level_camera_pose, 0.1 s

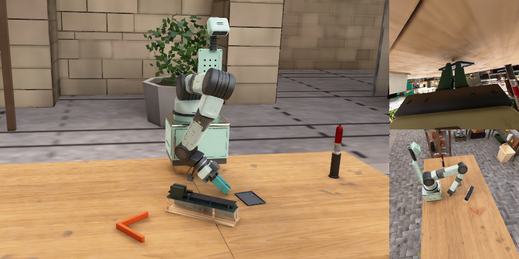R 145 667 1573, 73 64 -24, 32 0 95, 10. Camera 693, 1 26 97, 100 -3 0
R536667643573564476532500595010

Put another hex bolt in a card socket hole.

R536668643
